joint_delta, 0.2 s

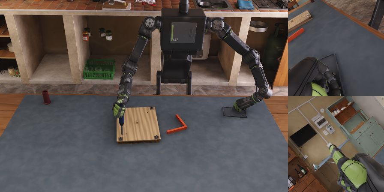R joints 29 24 -9 66 61 -1 42, 714 -336 251, 82 56 -8, 57 -80 21, 0, tips 65 95 80, 22 41 66, 5 42 70, -12 39 72, -29 44 70. L joints 22 52 -32 64 98 -88 -98, 348 385 0, -22 -4 -98, 2 100 -4, 0, tips 18 -39 106, 19 -53 108, 6 -43 70, -10 -41 62, -21 -40 56. Torso joints 474. Base. Camera 1916 -252 1201, -82 0 -57, 0 100 1

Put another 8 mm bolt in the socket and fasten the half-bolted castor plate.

R499495510502494491495500t499500499i500501496m500501495r501501496l500500498 L498505503508503499505500t500499500i500500499m500500500r500500500l500499499 B500500500
